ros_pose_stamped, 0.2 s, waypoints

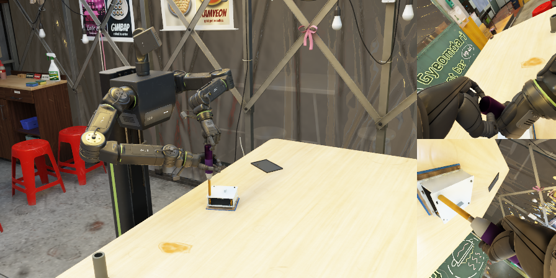R 554 -169 173, 96 7 -26, -10 99 -10, 0, tips 11 40 100, 17 39 104, 3 37 102, -10 38 102, -23 38 91. L 518 -171 254, 0 0 -100, -86 51 0, 16, tips 13 -19 91, 14 -57 92, 5 -38 53, -8 -36 47, -18 -35 42. Base. Camera 1445 -1531 837, -54 78 -31, 83 55 -5
right_pose: {position: {x: 0.5540, y: -0.1692, z: 0.1729}, orientation: {x: -0.070, y: 0.792, z: -0.011, w: 0.607}}
right_gripper: {position: 0.0000}
right_thumb: {thumb_x: 0.0113, thumb_y: 0.0400, thumb_z: 0.1004}
right_index: {index_x: 0.0175, index_y: 0.0390, index_z: 0.1039}
right_middle: {middle_x: 0.0029, middle_y: 0.0370, middle_z: 0.1016}
right_ring: {ring_x: -0.0105, ring_y: 0.0379, ring_z: 0.1021}
right_little: {little_x: -0.0227, little_y: 0.0383, little_z: 0.0908}
left_pose: {position: {x: 0.5175, y: -0.1714, z: 0.2539}, orientation: {x: -0.497, y: 0.868, z: -0.002, w: 0.001}}
left_gripper: {position: 0.0160}
left_thumb: {thumb_x: 0.0134, thumb_y: -0.0186, thumb_z: 0.0911}
left_index: {index_x: 0.0141, index_y: -0.0569, index_z: 0.0924}
left_middle: {middle_x: 0.0053, middle_y: -0.0375, middle_z: 0.0528}
left_ring: {ring_x: -0.0081, ring_y: -0.0357, ring_z: 0.0467}
left_little: {little_x: -0.0181, little_y: -0.0347, little_z: 0.0425}
base: {forward: 0.0000, left: 0.0000, turn_left: 0.000}

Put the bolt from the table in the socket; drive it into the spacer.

right_pose: {position: {x: 0.5536, y: -0.1686, z: 0.1712}, orientation: {x: -0.070, y: 0.793, z: -0.011, w: 0.605}}
right_gripper: {position: 0.0005}
right_thumb: {thumb_x: 0.0183, thumb_y: 0.0668, thumb_z: 0.0835}
right_index: {index_x: 0.0153, index_y: 0.0180, index_z: 0.0913}
right_middle: {middle_x: 0.0043, middle_y: 0.0342, middle_z: 0.0999}
right_ring: {ring_x: -0.0105, ring_y: 0.0378, ring_z: 0.1021}
right_little: {little_x: -0.0216, little_y: 0.0378, little_z: 0.0906}
left_pose: {position: {x: 0.5182, y: -0.1716, z: 0.2496}, orientation: {x: -0.500, y: 0.866, z: -0.006, w: -0.003}}
left_gripper: {position: 0.0019}
left_thumb: {thumb_x: 0.0155, thumb_y: -0.0416, thumb_z: 0.0795}
left_index: {index_x: 0.0203, index_y: -0.0323, index_z: 0.0758}
left_middle: {middle_x: 0.0053, middle_y: -0.0375, middle_z: 0.0527}
left_ring: {ring_x: -0.0085, ring_y: -0.0354, ring_z: 0.0470}
left_little: {little_x: -0.0176, little_y: -0.0340, little_z: 0.0431}
base: {forward: -0.0001, left: -0.0001, turn_left: 0.000}
